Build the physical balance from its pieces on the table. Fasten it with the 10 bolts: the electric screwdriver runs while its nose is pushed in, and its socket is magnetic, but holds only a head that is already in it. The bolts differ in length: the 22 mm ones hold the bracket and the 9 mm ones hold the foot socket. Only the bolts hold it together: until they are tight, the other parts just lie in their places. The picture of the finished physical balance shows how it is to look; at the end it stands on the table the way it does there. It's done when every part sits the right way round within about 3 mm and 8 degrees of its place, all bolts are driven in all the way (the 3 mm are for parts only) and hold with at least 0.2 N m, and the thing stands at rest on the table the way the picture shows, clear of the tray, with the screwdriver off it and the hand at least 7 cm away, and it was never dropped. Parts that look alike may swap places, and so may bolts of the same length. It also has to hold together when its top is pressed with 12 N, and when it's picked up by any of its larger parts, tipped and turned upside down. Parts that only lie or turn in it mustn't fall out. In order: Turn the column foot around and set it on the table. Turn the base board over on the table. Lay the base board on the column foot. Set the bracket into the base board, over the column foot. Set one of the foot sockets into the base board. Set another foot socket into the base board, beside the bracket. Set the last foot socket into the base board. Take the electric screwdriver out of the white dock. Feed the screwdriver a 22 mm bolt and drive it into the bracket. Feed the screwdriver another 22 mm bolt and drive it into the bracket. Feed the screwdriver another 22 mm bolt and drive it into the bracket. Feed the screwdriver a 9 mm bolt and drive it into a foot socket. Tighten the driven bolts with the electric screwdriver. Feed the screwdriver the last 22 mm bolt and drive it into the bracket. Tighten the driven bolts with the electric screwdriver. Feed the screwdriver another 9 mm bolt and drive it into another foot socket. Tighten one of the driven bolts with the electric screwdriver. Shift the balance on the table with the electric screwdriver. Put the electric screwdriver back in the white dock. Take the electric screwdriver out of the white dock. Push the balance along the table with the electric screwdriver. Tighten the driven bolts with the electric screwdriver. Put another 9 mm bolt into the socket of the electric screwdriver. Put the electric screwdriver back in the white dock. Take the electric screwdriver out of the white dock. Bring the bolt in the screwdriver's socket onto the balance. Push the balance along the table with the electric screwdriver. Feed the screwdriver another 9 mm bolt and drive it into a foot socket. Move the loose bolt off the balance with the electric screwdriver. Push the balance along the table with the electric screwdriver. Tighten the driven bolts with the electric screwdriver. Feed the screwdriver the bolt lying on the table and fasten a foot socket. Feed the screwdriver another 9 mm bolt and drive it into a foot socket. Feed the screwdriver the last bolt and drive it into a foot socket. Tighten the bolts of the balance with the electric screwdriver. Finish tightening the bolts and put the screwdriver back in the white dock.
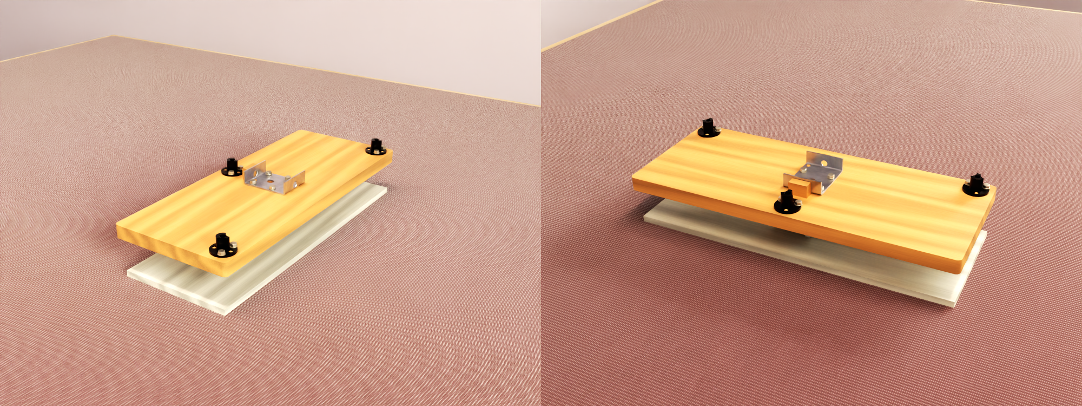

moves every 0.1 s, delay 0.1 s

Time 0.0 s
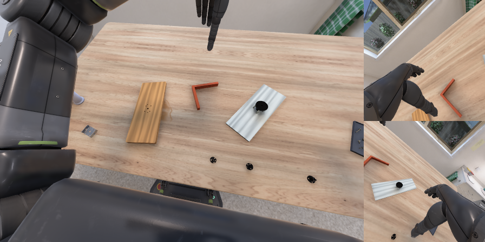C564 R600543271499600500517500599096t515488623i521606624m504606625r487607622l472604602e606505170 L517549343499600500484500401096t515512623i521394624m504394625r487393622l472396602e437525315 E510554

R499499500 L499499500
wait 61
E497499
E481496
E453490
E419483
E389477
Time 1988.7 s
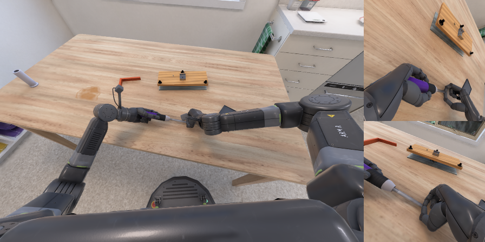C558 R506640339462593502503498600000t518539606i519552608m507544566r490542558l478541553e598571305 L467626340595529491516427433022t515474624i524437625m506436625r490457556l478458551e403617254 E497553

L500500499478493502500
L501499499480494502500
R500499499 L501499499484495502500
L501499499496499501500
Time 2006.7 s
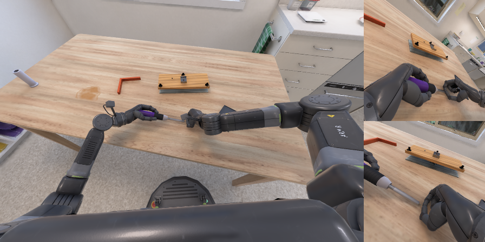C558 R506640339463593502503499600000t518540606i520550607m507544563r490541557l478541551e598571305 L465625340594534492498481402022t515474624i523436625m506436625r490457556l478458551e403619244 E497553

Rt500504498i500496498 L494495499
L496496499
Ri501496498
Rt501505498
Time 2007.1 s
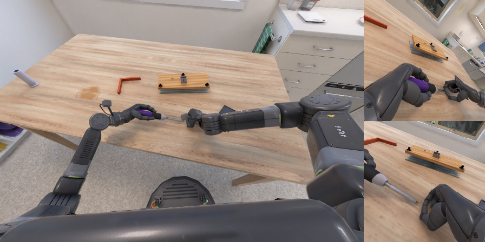C558 R506640339463593502503499600000t518540606i519550607m507544563r490543556l478541551e598571305 L462624340594534492498481402022t515474624i523436625m506436625r490457556l478458551e402619244 E497553

Rm500501500
hold
hold
hold
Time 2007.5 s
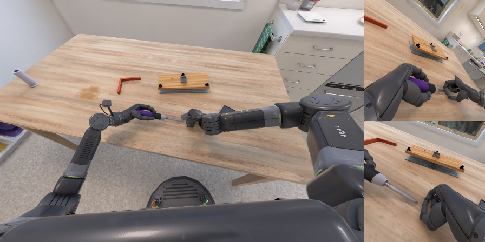C558 R506640339463593502503499600000t518540606i520550607m507545563r490543556l478541551e598571305 L462624340594534492498481402022t515474624i523436625m506436625r490457556l478458551e402619244 E497553

hold
hold
hold
hold
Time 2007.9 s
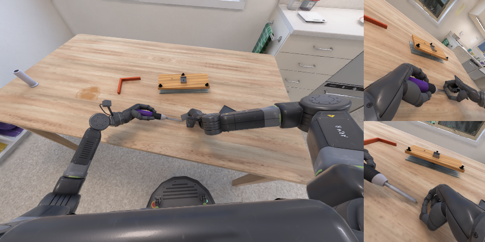C558 R506640339463593502503498600000t518540606i520550607m507545563r490543556l478541551e598571305 L462624340594534492498481402022t515474624i523436625m506436625r490457556l478458551e402619244 E497553

hold
hold
hold
hold
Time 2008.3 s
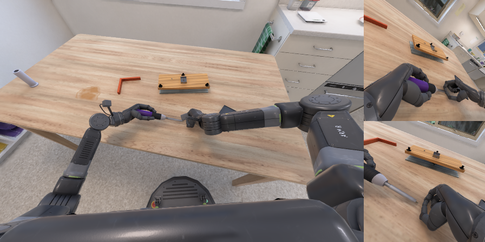C558 R506640339463593502503498600000t518540606i520550607m507545563r490543556l478541551e598571305 L462624340594534492498481402022t515474624i523436625m506436625r490457556l478458551e402619244 E497553

hold
hold
hold
hold
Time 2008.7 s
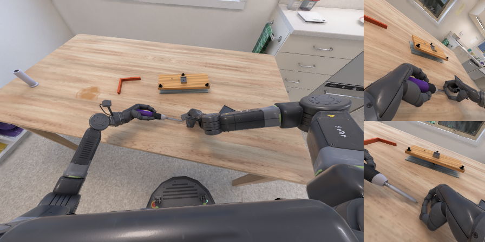C558 R506640339463593502503498600000t518540606i520550607m507545563r490543556l478541551e598571305 L462624340594534492498481402022t515474624i523436625m506436625r490457556l478458551e402619244 E497553

hold
hold
hold
hold
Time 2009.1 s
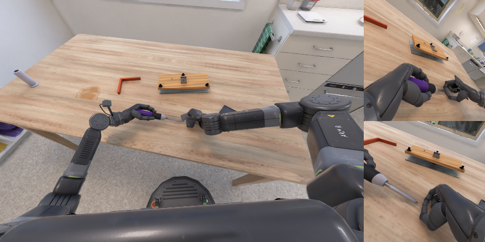C558 R506640339463593502503498600000t518540606i520550607m507545563r490543556l478541551e598571305 L462624340594534492498481402022t515474624i523436625m506436625r490457556l478458551e402619244 E497553

hold
hold
hold
hold
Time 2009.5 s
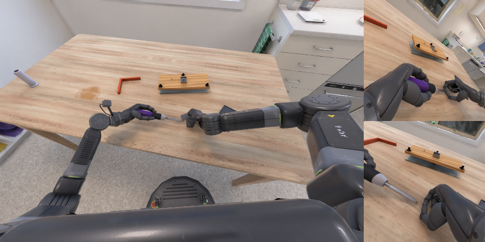C558 R506640339463593502503498600000t518540606i520550607m507545563r490543556l478541551e598571305 L462624340594534492498481402022t515474624i523436625m506436625r490457556l478458551e402619244 E497553

hold
hold
hold
hold
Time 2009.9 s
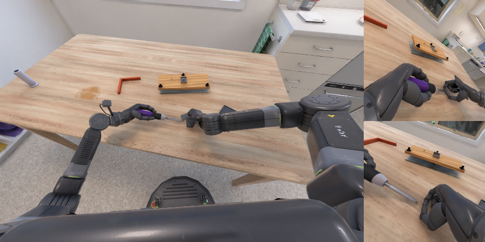C558 R506640339463593502503498600000t518540606i520550607m507545563r490543556l478541551e598571305 L462624340594534492498481402022t515474624i523436625m506436625r490457556l478458551e402619244 E497553

hold
hold
hold
hold
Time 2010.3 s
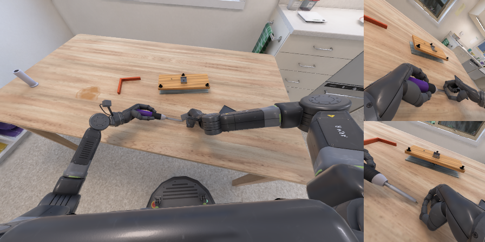C558 R506640339463593502503498600000t518540606i520550607m507545563r490543556l478541551e598571305 L462624340594534492498481402022t515474624i523436625m506436625r490457556l478458551e402619244 E497553

Lt503476492
hold
hold
hold
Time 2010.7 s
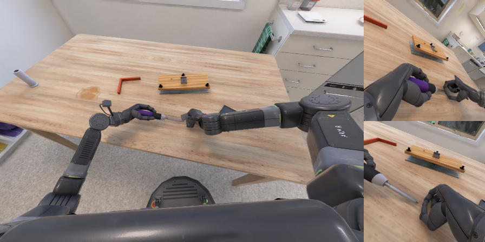C558 R506640339463593502503498600000t518540606i520550607m507545563r490543556l478541551e598571305 L462624340594534492498481402022t515474624i523436625m506436625r490457556l478458551e402619244 E497553

hold
hold
Rt500501499i500501500m500499504r500499502l500499501
Rt500496500i499506501m500499506r500499504l501498506
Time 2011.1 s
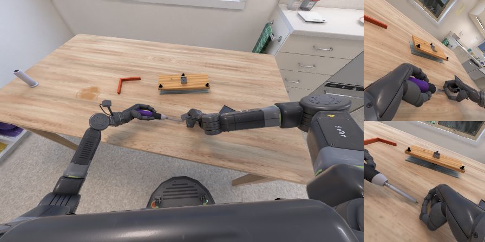C558 R506640339463593502503498600000t518540606i520550607m507545563r490543556l478541551e598571305 L462624340594534492498481402022t515474624i523436625m506436625r490457556l478458551e402619244 E497553

Rt500494501i499509501m500498508r500498505l501498507
Rt499494501i498508501m499500506
Rt499495501m499500505r500500502l500500504
Rt499495501m500500502r500500502l500500502
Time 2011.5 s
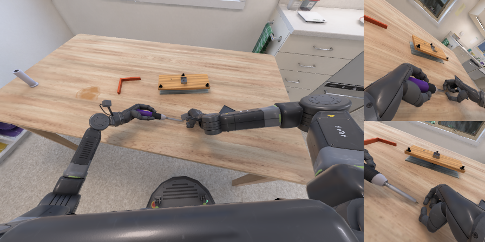C558 R506640339463593502503498600000t518536606i518559608m506544572r490541562l479539558e598571305 L462624340594534492498481402022t515474624i523436625m506436625r490457556l478458551e402619244 E497553

Rm500500502
Rr500500502
R499499499t500497501r500499503e498497502
R497499499t500501500i500497499m500500499r500499501l500500499
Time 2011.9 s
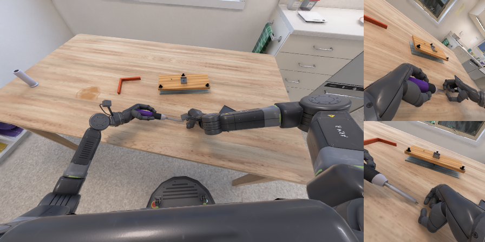C558 R506640339463593502503499600004t517533606i518560608m506544574r490541565l479539560e597570305 L462624340594534492498481402022t515474624i523436625m506436625r490457556l478458551e402619244 E497553

R494499499t501504499i501495498m500500497r500500497l501500497
R493499499t501505498m500500497r500500497
R493498499t500500501i500502501m500500502r500500502l500500501
R494498499m500500502r500500502l500500502
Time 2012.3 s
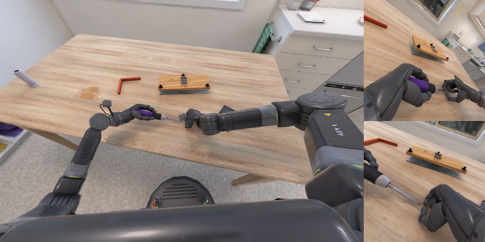C558 R503640339463593502502499600000t518537605i519556606m506544571r490540563l479539557e596571306 L462624340594534492498481402022t515474624i523436625m506436625r490457556l478458551e402619244 E497553

R495498500m500500502r500500502
R495498500m500500501r500500501l500500501
R496497499
R497497499
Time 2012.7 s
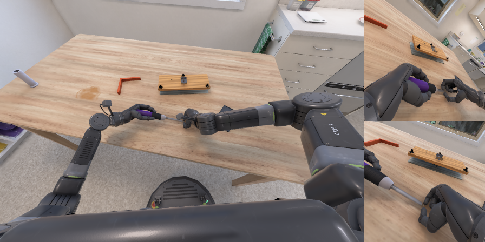C558 R501640339463593502503499600002t518534607i519560608m506543574r490540566l479539559e594571307 L462624340594534492498481402022t515474624i523436625m506436625r490457556l478458551e402619244 E497553

R498497499
R499498499
hold
hold
